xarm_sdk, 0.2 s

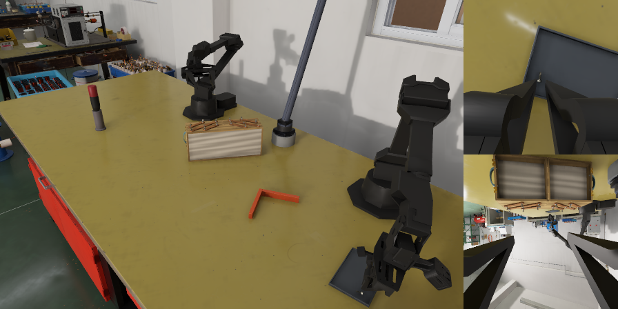R 197 -277 222, 35 88 -32, -93 37 -2, 66. L 437 617 34, 8 -21 -98, -92 -39 1, 11. Camera 1002 781 664, -58 -64 -50, -74 67 1
right.set_servo_cartesian([197.1, -277.2, 221.6, -176.4, 71.0, -108.1])
right.set_gripper_position(850)
left.set_servo_cartesian([437.4, 617.0, 34.2, 179.4, -12.7, -67.1])
left.set_gripper_position(142)

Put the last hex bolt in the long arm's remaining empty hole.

right.set_servo_cartesian([197.1, -277.2, 221.5, -176.5, 71.0, -108.2])
left.set_servo_cartesian([437.6, 617.0, 29.9, 179.7, -12.7, -68.4])
